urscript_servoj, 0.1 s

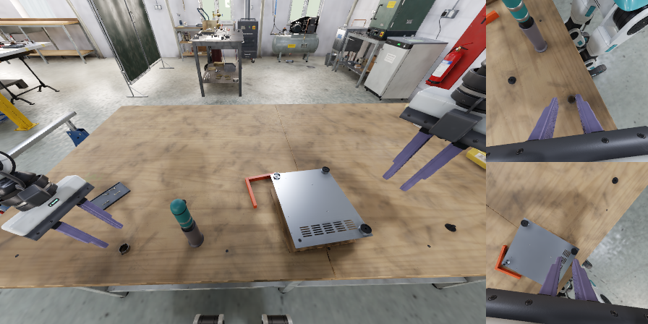R joints 113 71 -90 116 -73 106 -73, 368 -331 268, 0 0 -100, -87 -50 0, 24. L joints 102 91 -113 116 -75 77 -83, 321 358 92, -8 -33 -94, -97 25 -1, 40. Torso joints 323. Base. Head 0 45. Camera 151 0 535, 71 0 -71, 0 -100 0
servoj([1.9733, 1.2365, -1.5642, 2.0171, -1.2733, 1.8574, -1.2668]) # right
rq_move(208) # right
servoj([1.7883, 1.5898, -1.9645, 2.0200, -1.3014, 1.3516, -1.4542]) # left
rq_move(176) # left
set_torso([0.323])
set_base([0.000, 0.000, 0.0000])
set_head([0.0000, 0.7868])

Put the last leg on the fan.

servoj([1.9735, 1.2358, -1.5645, 2.0176, -1.2741, 1.8578, -1.2660]) # right
servoj([1.7813, 1.6141, -1.9575, 2.0057, -1.3073, 1.3719, -1.4885]) # left
set_base([0.000, 0.000, 0.0002])
